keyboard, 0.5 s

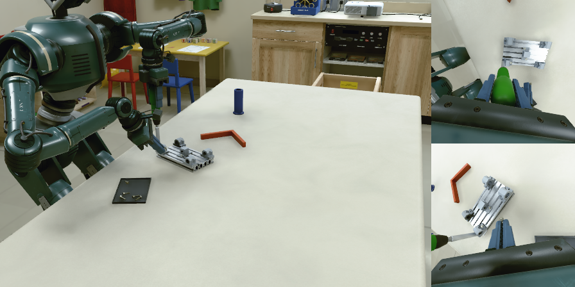R -182 598 1356, 49 79 36, 15 33 -93, 3. L -205 484 1479, 1 100 0, 62 0 -78, 36. Base. Camera 682, 0 39 92, 100 1 0

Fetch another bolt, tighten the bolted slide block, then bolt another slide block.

R> d20 r6 w22 i1 q17 l11 x3 L> f1 x10
